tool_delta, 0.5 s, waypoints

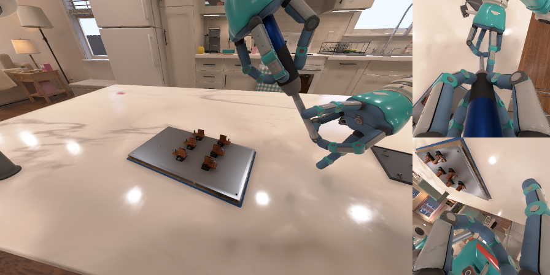R 206 154 209, -81 58 -10, 12 0 -99, 0, tips 0 -6 110, 76 0 122, 0 5 110, -76 0 122. L 120 34 237, 59 79 -17, 67 -60 -43, 23, tips 0 19 122, 17 0 122, 0 -17 122, -19 0 122. Base. Camera 262, 0 56 83, 100 0 0

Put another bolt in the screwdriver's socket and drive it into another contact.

R500500500t500504498i500500500m500493495r500500500 L499501503500501498486t500472481i460498464m499539466r540498467 B500500500
